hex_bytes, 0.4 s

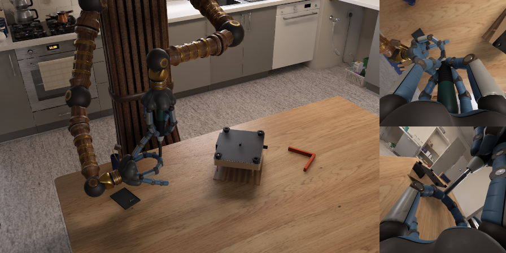R -151 892 1249, 89 -15 42, 43 0 -90, 0, tips 0 -8 162, 136 0 166, 0 8 162, -136 0 165. L -151 760 1252, -7 100 -4, 52 6 85, 23, tips 0 22 178, 15 -4 177, -7 -21 177, -29 7 177. Base. Camera 1832, -2 51 86, 100 4 0

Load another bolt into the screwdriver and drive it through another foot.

800800800800800800FFF8008187F47E27FF80E7FD7DF7E081580080F84881F80185E74B4E2F51800800800800800800800800800800800800800800800
